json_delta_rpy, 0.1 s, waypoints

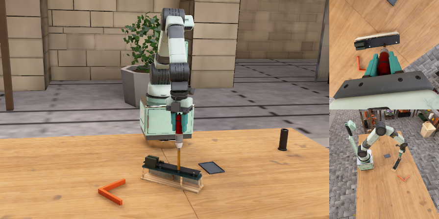R 504 -54 251, -1 5 -100, 58 81 4, 30. Camera 1821 -398 693, -94 20 -26, 20 98 3

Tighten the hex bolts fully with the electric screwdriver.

{"arm": {"position": {"x": -18.3, "y": -6.8, "z": -1.1}, "rotation": {"roll": 2.2, "pitch": -5.4, "yaw": -0.6}, "grip": 0.00}}
